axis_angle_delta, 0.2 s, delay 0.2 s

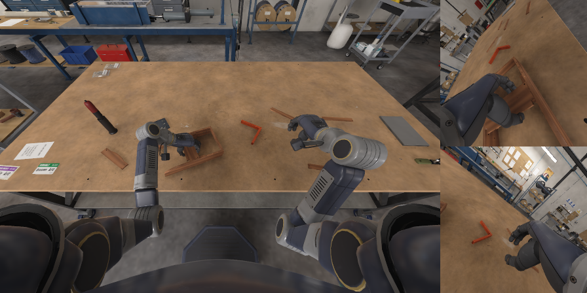R 448 -269 254, 34 1 -94, 94 0 34, 30, tips 15 25 125, 24 69 126, 6 69 126, -10 40 66, -21 39 60. L 503 150 51, 7 -1 -100, -39 92 -4, 54, tips 15 -14 124, 24 -83 125, 6 -83 125, -10 -43 56, -22 -42 51. Base. Head 0 55. Camera 105 0 668, 57 0 -82, 0 -100 0

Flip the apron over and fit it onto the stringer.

right position: 0.0 0.0 0.0; thumb: 0.0 0.0 0.0; index: 0.0 0.0 0.0; middle: 0.0 0.0 0.0; ring: 0.0 0.1 0.0; little: 0.0 0.0 0.0
left position: 0.0 0.0 -0.1; rotation: -0.65 -0.58 -0.49 0.1; gripper: 6.1; thumb: 0.0 0.4 0.0; index: 0.0 -0.5 0.0; middle: 0.0 -0.5 0.0; ring: 0.0 0.0 0.0; little: 0.0 0.0 0.0
base: 0.0 0.0 0.0
